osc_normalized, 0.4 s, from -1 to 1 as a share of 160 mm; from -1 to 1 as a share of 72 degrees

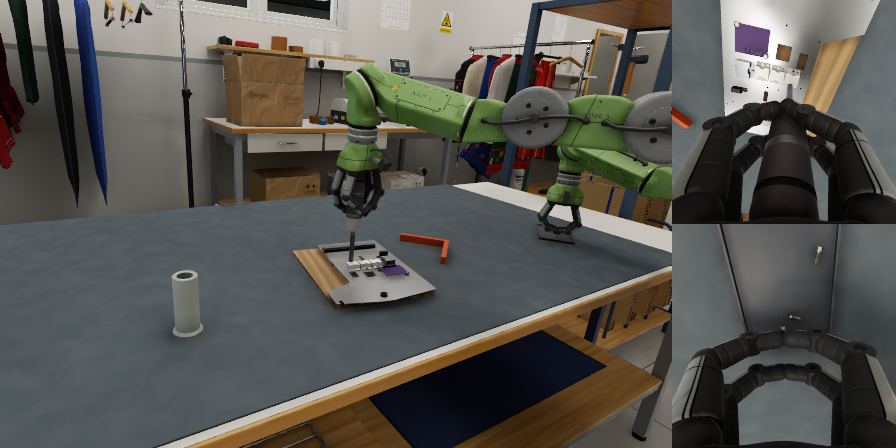R 532 -186 24, -2 4 -100, -83 -56 0, 0, tips 18 -6 130, 18 6 130, -18 6 129, -18 -5 129. L 597 489 150, 9 -5 -99, -2 100 -5, 0, tips 22 3 141, 18 -10 143, -18 -9 143, -18 17 145. Base. Camera -129 990 404, 81 -50 -31, -51 -86 6

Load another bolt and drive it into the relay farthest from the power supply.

[0.000, 0.000, 0.000, 0.000, 0.000, 0.000, 1.00, 0.000, 0.000, 0.000, 0.000, 0.000, 0.000, 0.000, 0.000, 0.000, 0.000, 0.000, 0.000, -0.005, -0.001, 0.068, 0.000, 0.000, 0.000, 1.00, 0.000, 0.000, 0.000, 0.000, 0.000, 0.000, 0.000, 0.000, 0.000, 0.000, 0.000, 0.000, 0.000, 0.000, 0.000]
